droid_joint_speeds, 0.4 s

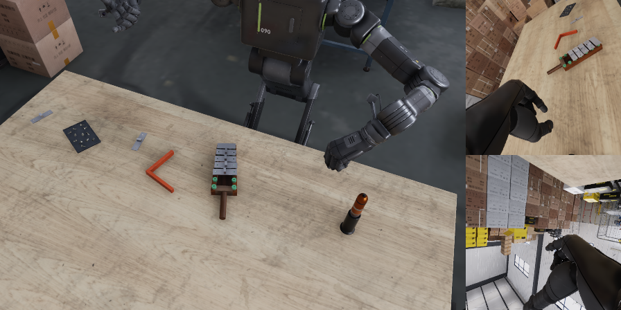R joints 16 94 -1 119 5 -1 -53, 500 -348 579, 77 5 64, 42 71 -56, 72, tips 15 -12 123, 15 105 124, 6 44 75, -10 40 67, -21 39 60. L joints 55 63 -39 92 98 -79 -39, 473 332 248, 0 0 -100, -50 86 0, 6, tips 15 -31 124, 16 -63 126, 7 -43 74, -10 -41 66, -22 -39 59. Torso joints 319. Base. Camera 1194 317 1083, -58 -25 -77, -40 92 1

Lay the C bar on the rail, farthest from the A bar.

[0.13, -0.38, -0.35, -0.01, 1.31, -1.09, 1.03, 0.26, 0.000, 0.000, 0.000, 0.000, 0.000, 0.000, 0.000, 0.000, 0.000, 0.000, 0.000, 0.000, 0.000, 0.000, 0.000, 0.00, 0.00, 0.00, 0.00, 0.00, 0.00, 0.00, 0.93, 0.000, 0.000, 0.000, 0.000, 0.000, 0.000, 0.000, 0.000, 0.000, 0.000, 0.000, 0.000, 0.000, 0.000, 0.000, -0.001, 0.000, 0.000, 0.000]
